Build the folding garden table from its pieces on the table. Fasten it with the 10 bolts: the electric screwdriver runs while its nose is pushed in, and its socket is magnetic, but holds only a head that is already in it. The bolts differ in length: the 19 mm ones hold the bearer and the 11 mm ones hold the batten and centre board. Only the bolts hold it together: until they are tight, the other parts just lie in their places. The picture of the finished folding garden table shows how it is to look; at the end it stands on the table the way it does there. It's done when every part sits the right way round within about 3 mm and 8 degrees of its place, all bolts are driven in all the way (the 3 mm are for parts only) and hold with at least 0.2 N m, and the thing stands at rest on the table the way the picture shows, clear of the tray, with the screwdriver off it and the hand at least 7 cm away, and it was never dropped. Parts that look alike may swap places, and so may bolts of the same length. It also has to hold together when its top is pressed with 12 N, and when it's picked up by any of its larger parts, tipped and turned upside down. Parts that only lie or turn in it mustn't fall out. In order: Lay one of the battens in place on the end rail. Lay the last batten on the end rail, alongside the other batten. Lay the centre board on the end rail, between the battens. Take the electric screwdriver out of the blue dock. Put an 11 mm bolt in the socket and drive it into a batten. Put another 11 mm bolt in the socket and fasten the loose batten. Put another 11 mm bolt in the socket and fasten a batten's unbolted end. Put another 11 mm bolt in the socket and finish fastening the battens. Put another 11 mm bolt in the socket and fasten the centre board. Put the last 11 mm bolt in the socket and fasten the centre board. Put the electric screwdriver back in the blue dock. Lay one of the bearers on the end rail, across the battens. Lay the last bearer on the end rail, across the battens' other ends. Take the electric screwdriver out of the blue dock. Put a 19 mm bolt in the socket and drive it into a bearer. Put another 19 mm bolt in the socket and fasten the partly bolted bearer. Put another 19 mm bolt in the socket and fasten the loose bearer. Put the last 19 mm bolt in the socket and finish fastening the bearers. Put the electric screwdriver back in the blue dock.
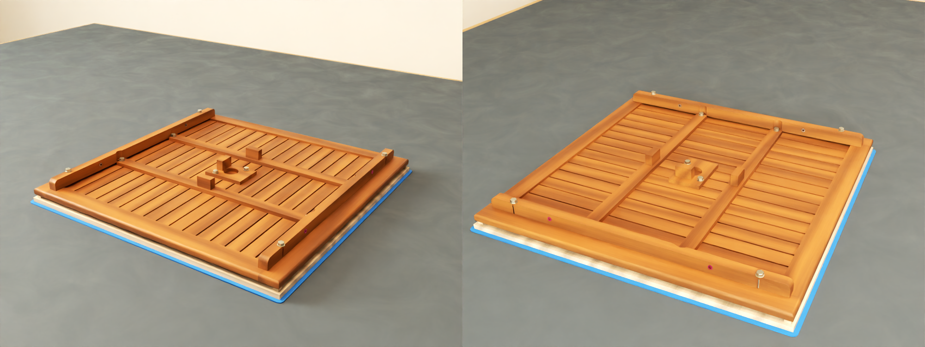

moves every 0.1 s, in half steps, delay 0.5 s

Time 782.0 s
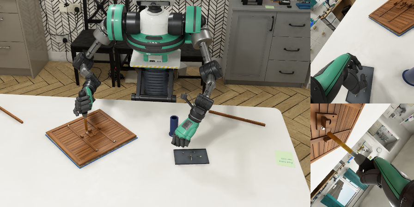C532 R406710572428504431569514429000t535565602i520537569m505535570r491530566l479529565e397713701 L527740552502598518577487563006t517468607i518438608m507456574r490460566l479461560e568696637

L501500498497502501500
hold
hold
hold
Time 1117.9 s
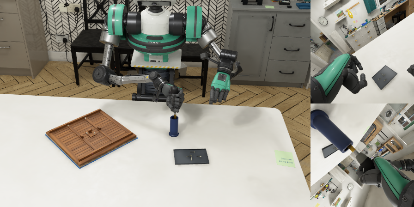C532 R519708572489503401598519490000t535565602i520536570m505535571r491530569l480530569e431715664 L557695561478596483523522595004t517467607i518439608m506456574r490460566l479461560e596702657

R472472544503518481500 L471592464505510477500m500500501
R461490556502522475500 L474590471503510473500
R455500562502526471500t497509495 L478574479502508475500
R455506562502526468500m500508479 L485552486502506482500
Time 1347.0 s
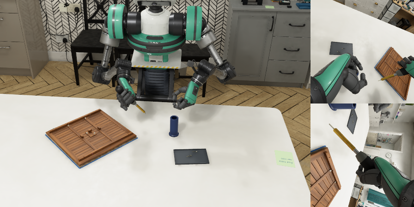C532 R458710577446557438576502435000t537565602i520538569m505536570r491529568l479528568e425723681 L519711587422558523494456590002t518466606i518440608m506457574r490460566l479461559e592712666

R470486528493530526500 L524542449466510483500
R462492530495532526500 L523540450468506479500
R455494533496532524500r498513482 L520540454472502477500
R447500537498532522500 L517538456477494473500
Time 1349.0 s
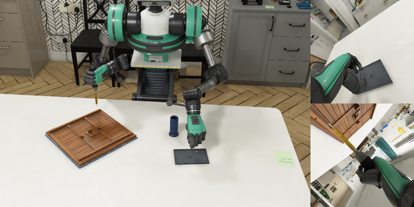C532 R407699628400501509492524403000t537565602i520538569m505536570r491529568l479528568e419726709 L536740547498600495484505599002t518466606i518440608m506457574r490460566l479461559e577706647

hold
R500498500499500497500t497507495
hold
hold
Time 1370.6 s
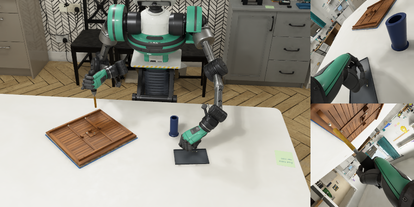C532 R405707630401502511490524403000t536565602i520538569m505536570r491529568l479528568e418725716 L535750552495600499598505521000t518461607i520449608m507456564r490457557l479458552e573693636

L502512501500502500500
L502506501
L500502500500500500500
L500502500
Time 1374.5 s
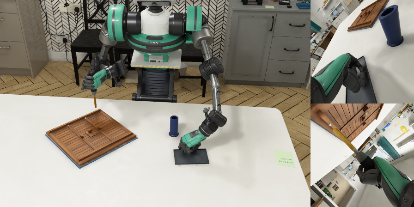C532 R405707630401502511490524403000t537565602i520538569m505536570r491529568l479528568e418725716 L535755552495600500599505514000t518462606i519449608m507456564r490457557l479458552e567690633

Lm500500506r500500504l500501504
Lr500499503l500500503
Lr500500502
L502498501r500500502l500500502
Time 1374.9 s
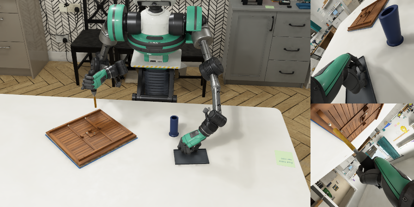C532 R405707630401502511490524403000t537565602i520538569m505536570r491529568l479528568e418725716 L535755552495600500599505514001t518465606i519444608m507456565r490458558l479459552e567690633

L502494501m500500501
L502486501t500499500r500500501
Rm500508482 L500476500t500497500
L500474500t500496499
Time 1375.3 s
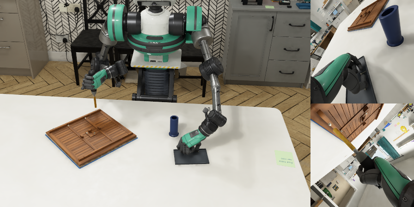C532 R405707630401502511490524403000t537565602i520538569m505536570r491529568l479528568e418725716 L535755552495600500599505514007t517470606i518440608m507456573r490459564l479461558e567690633

L499480502t500496500
Rr497514484 L499488502t500497500
hold
hold
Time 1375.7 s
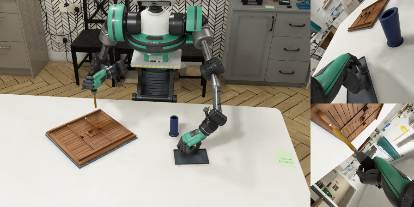C532 R405707630401502511490524403000t537565602i520538569m505536570r491529568l479528568e418725716 L535753552495600500599505514007t517470607i518440608m507457574r490459565l478461559e568690633

hold
hold
Rr498513483
hold
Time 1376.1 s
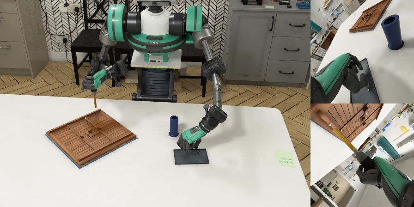C532 R405707630401502511490524403000t537565602i520538569m505536570r491529568l479528568e418725716 L535750552495600500599505514003t517466607i518440608m507457574r490459566l478461559e570690634

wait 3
L502496501
L502488501
L503480502500496500500t500501500
L502474501500488500500
Rr499513483 L502478501500478500500
L499486502500470500500e540520526
L501496503500464500500
L501498503500460500500
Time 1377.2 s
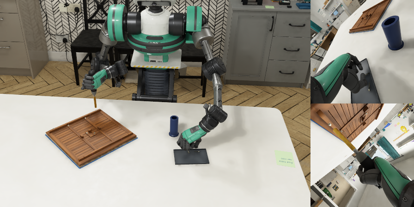C532 R405707630401502511490524403000t537565602i520538569m505536570r491529568l479528568e418725716 L535749552495600500599505514002t517466607i518440608m507457574r490459566l478461559e571690634

L501500503500460500500
Rr498513483l498512477 L502498501500460500500
L502500501500462500500
L499500502500462500500
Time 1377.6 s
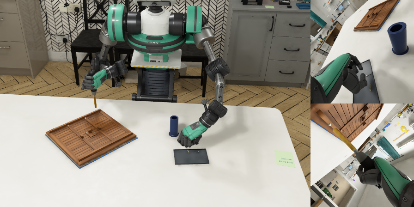C532 R405707630401502511490524403000t537565602i520538569m506536570r492529568l479528568e418725716 L535745552495600499596505527003t517467607i518440608m507456574r490459566l478461559e577694638

L499500502500462500500
L499498502499460502500
L500498500499460502500
L500500500500460500500
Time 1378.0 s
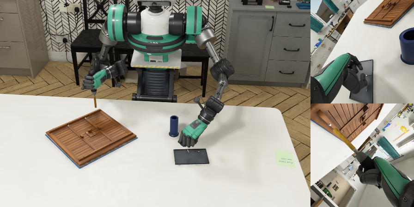C532 R405707630401502511490524403000t537565602i520538569m506536570r492529568l479528568e418725716 L535744553496600498585504552003t517467607i518440608m507456574r490459566l478461559e583698644

L499500502501462498500
L499500502501462498500
L499500502500460500500
L499500502500460500500
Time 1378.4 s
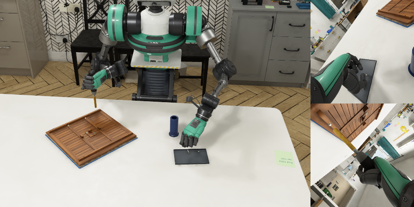C532 R405707630401502511490524403000t537565602i520538569m506536570r491529568l479528568e418725716 L535744553497600497568505573003t517467607i518440608m507456574r490459566l478461559e587700648

L501500503500460500500
L500500500500460500500
L499502502500460500500
Rr497513483 L499498502499462497500
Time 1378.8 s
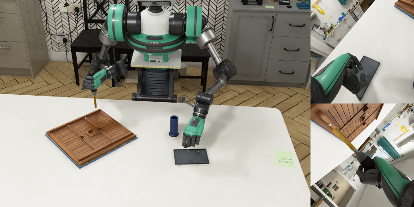C532 R405707630401502511490524403000t537565602i520538569m506536570r491529568l479528568e418725716 L535744553498600496546504589003t517467607i518440608m507456574r490459566l478461559e588702650

L501498503499462497500
L502498501501462498500e478504493
L500500500500460500500
L500498500500460500500
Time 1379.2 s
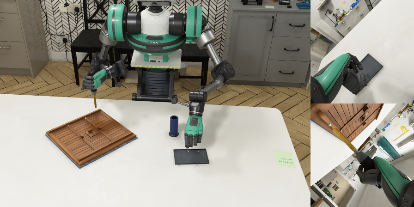C532 R405707630401502511490524403000t537565602i520538569m506536570r491529568l479528568e418725716 L535745553498600496519504598003t517467607i518440608m507456574r490459566l478461559e585705651

Ri500507484r498513483 L499502502501462498500
L501500503499462497500
L499500502499462497500
L499500502500460500500
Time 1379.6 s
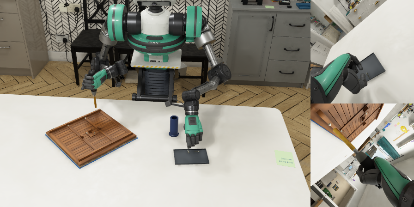C532 R405707630401502511490524403000t537565602i520538569m506536570r491529568l479528568e418725716 L535745553500600496492504600003t517467607i518440608m507456574r490459566l478461559e581707651

Ri501507484 L500500500500460500500
Rl499513477 L500500500500460500500
L500500500501462498500
L499500502501462498500
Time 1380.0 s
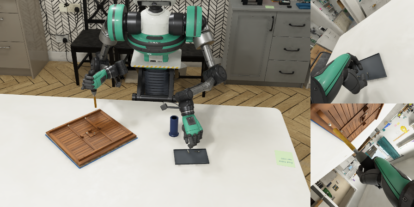C532 R405707630401502511490524403000t536565602i520538569m505536570r491529568l479528568e418725716 L535745553502600496466505594003t517467607i518440608m507456574r490459566l478461559e575708649

L499500502498462499500
Rr499513482 L499500502498460499500
Rl498512477 L500500500500460500500
L500498500501462498500
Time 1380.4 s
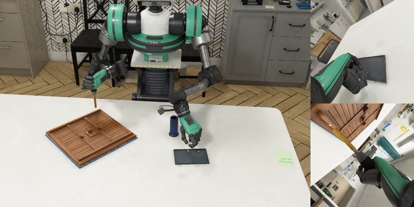C532 R405707630401502511490524403000t536565602i520538569m505536570r491529568l479528568e418725716 L535745553502600496444505583003t517467607i518440608m507456574r490459566l478461559e567708646

Rm499508483 L501500503501462498500
L501500503500462500500
L500500500500468500500
Rr498513483 L500500500500476500500
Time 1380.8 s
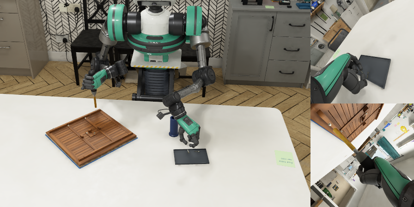C532 R405707630401502511490524403000t536565602i520538569m505536570r491529568l479528568e418725716 L535745554504600497422505562003t517467607i518440608m507456574r490459566l478461559e559707644

L500498500500486500500
hold
hold
Rm500508482
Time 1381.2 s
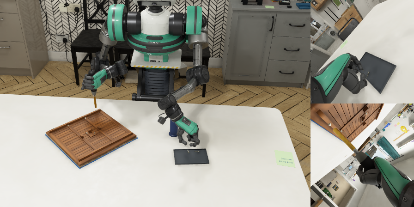C532 R405707630401502511490524403000t536565602i520538569m505536570r492529568l479528568e418725716 L535745554505600498408505539003t517467607i518440608m507456574r490459566l478461559e551703640

hold
hold
Ri501507484
hold
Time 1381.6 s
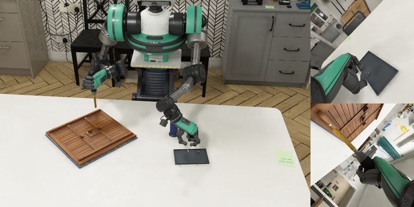C532 R405707630401502511490524403000t536565602i520538569m505536570r491529568l479528568e417725716 L535745554505600499404505528003t517467607i518440608m507456574r490459566l478461559e548700638

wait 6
Rr497513483
hold
hold
hold
Rm500508483
hold
Rr498513483
hold
hold
hold
hold
Rm501508482
hold
Rr499514483
hold
hold
hold
Rm500508482
hold
Rr498513483
hold
hold
Rm499508483
hold
hold
Rr497513483 L500502500
L502506501500498500500
L502514501
L502522501
L501528503500498500500
Rm500508482 L503528502
Rr498514483 L503524502
L502520501
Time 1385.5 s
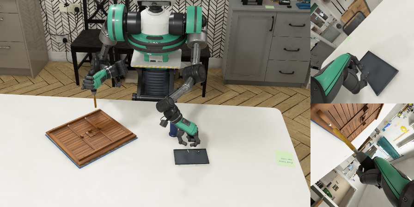C532 R405707630401502511490524403000t536565602i520538569m505536570r491529568l479528568e417725716 L535746554505600499404505527003t517467607i518440608m507456574r490459566l478461559e547700638

L500516500
L500512500
L498508499
hold
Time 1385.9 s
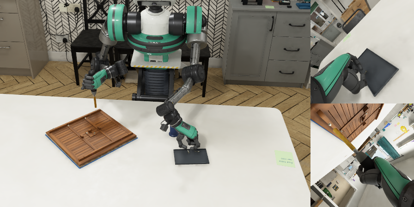C532 R405707630401502511490524403000t536565602i520538569m505536570r491529568l479528568e417725716 L536752554505600499404505526003t517467607i518440608m507456574r490459566l478461559e546700639

L499504502
hold
L500506500
Rr499514484
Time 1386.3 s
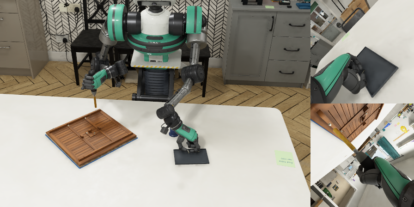C532 R405707630401502511490524403000t536565602i520538569m505536570r491529568l479528568e417725716 L536755554505600499404505526003t517467607i518440608m507456574r490459566l478461559e546700639

hold
hold
Lt501501501
Rm501508482 Li499499500
Rr498513483
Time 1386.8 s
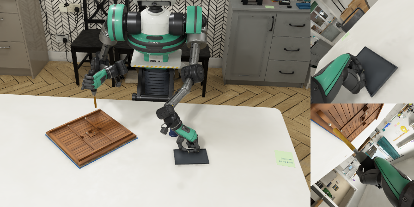C532 R405707630401502511490524403000t536565602i520538569m505536570r491529568l479528568e417725716 L536755554505600499404505526003t517466606i519440608m507456574r490459566l478461559e545700639

Lt501500501i500501500
Lt501496500i501505500
hold
Rm500508483 Li500505500
Li500505500
L503500502t500498500i501505500
Rr497513483
L501500503t499500500
Lt500499499i500501499m500500499
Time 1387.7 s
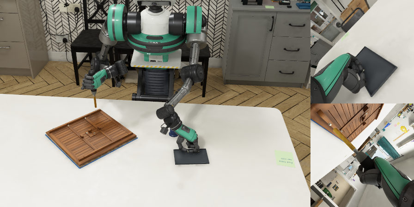C532 R405707630401502511490524403000t536565602i520538569m506536570r492529568l479528568e417725716 L535755554504600499404504526000t517464606i519442608m507456574r490459566l478461559e545700639

Rm499508482 Lt500497498i500503498m500500497r500500497l501499498
L500506500
Lt501496499i501504498m500500497r500500497l501500497
Rr498513483 Lt501496499m500500497r500500497l500500498
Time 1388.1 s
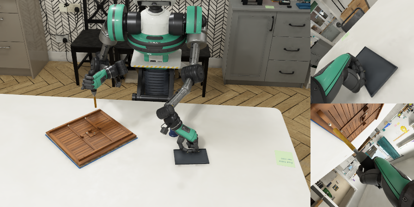C532 R405707630401502511490524403000t536565602i520538569m506536570r491529568l479528568e417725716 L536755554505600499404505526000t518462606i520448608m507456574r490459566l478461559e545700639

Lm500500497l500500498
Li500504498m500500497r500500497l500500498
Lm500500497l500499498
Rm500508482 Lm500500497r500499497l500499498
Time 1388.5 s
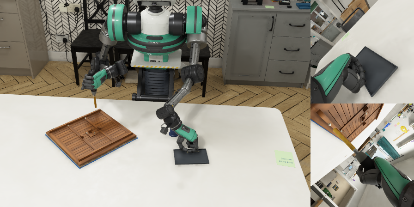C532 R405707630401502511490524403000t536565602i520538569m505536570r491529568l479528568e418725716 L536755554505600499404505526000t518462606i519449608m507456572r490459564l479460558e545700639

L502504501m500500497l500499498
L502502501m500499498l500499498
Rr499513483 L502498501m500499498r499499499
L502494501
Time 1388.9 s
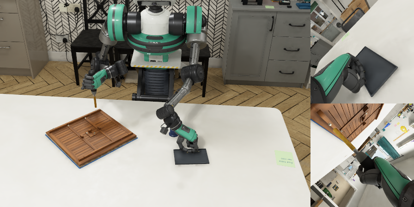C532 R405707630401502511490524403000t536565602i520538569m505536570r491529568l479528568e418725716 L536755554505600499404505526000t518461606i520449608m507456568r490459560l479460555e545700639

L503488499e508496495
L503484499r500499499
L501480498
Rr498513483 L500480500
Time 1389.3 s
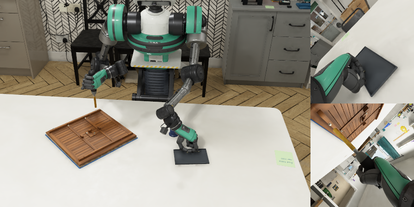C532 R405707630401502511490524403000t536565602i520538569m505536570r491529568l479528568e417725716 L535755554505600499404505526000t518462606i519449608m507456565r490459558l479459552e545700639

L500482500
L501486503
hold
hold
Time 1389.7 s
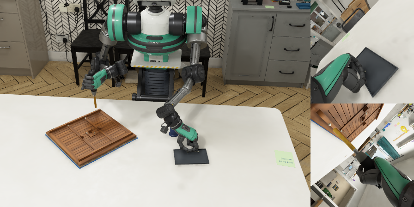C532 R405707630401502511490524403000t536565602i520538569m505536570r492529568l479528568e417725716 L536753554505600499404505526000t518461606i519449608m507455563r490458557l478458552e546700638

L500498500
L500498500
hold
hold
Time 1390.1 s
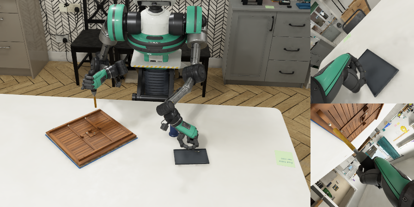C532 R405707630401502511490524403000t536565602i520538569m505536570r491529568l479528568e417725716 L536750554505600499404505526000t518461606i519449608m507455563r490457556l478458552e547700638

Rm501508482
hold
hold
hold
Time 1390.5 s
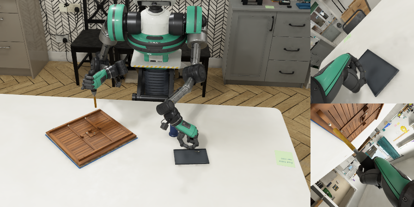C532 R405707630401502511490524403000t536565602i520538569m506536570r491529568l479528568e417725716 L536749554505600499404505526000t518461606i519449608m507455563r490457556l478458552e547700638

hold
Rm500508483
hold
hold
Rr497513483
hold
hold
hold
Rm499508482
hold
Rr498513482
hold
hold
hold
hold
Li501504497
Rm500508482
Rr499513483
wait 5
Rr498513483
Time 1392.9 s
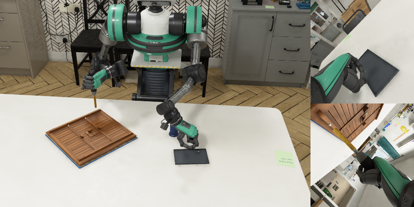C532 R405707630401502511490524403000t536565602i520538569m505536570r492529568l479528568e417725716 L536749554505600499404505526000t518461606i519449608m507455563r490457556l478458552e547700638

hold
R500492500 L494496501
R502486501 L487494501497500501500
R508478495497498498500 L477488502493502503500
R520476487492494497500 L467484503492504505500
R539482473482488498500 L454478501491506506500
R555494459475482498500 L441474502489506510500
R565504451472478499500 L435470505486506510500
R570510447473474497500m501508483 L430468505486508510500
R569512437477472495500 L434470507486508510500e496500500
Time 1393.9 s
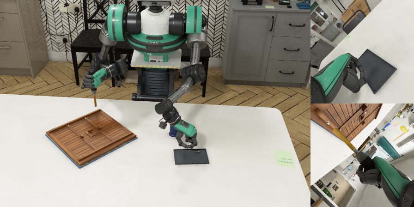C532 R406705630401502510490523403000t536565602i520538569m505536570r491529568l479528568e418725715 L533748554504600497404505526000t518461606i519449608m507455563r490457556l478458552e547700639

R567512426481470492500 L437472509487508513500
R562510419487468491500 L445474512487508513500
R559512417490466489500 L447476516489510514500e499510509
R549512417498466484500m500508483 L452476519488510511500
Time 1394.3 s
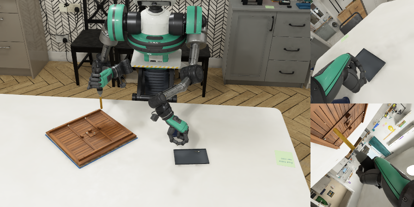C532 R415703622400503499501509400000t536565602i520538569m505536570r491529568l479528568e420726711 L522743554498599489405501530000t518461606i519449608m507455563r490457556l478458552e544702640

R542512417505468482500r497513483e499494457 L457480522490510512500
R535514416509468479500 L464484527490510512500
R533514416511468476500 L470484528491510513500
R531514420515468474500 L475486534491510513500
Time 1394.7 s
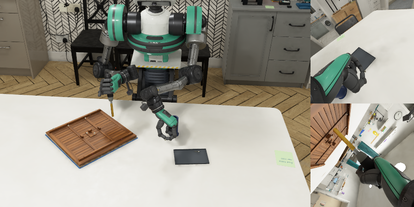C532 R427705609402505482518496402000t536565602i520538569m506536570r491529568l479528568e423728704 L511738555491598481406498535000t518461606i519449608m507455563r490457556l478458552e543703641

R527510425515470474500 L479488539493512515500
R524508434515472474500m499508482 L485488545494512513500
R522508440516472472500 L492486549496512514500
R520508444518472471500r498514483 L499488554496514514500
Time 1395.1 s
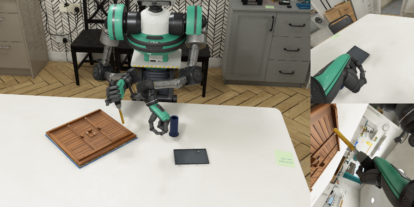C532 R438709590410515459540493409000t536565602i520538569m506536570r491529568l479528568e424727695 L500733560480594474410492542000t518461606i519449608m507455563r490457556l478458552e544706644

R517508444518472471500 L502490556497514515500e543528530
R518506447517472473500 L506492556499514513500e555518521
R517506452517472473500 L509492560501514513500e561514520
R520504458516472472500r499513483 L510492561501514513500
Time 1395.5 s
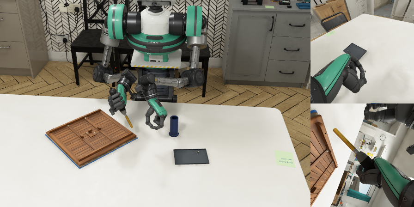C532 R445712574423533445556493417000t536565602i520538569m506536570r491529568l479528568e425725686 L495731567469590471414487550000t518461606i519449608m507455563r490457556l478458552e547712649

R522502466514472471500 L511492560501514513500
R524502470514470471500m500508482 L510492551502512511500
R525502473515470474500l499513478 L506492542502508508500
R524504475515470474500 L503496528501506506500
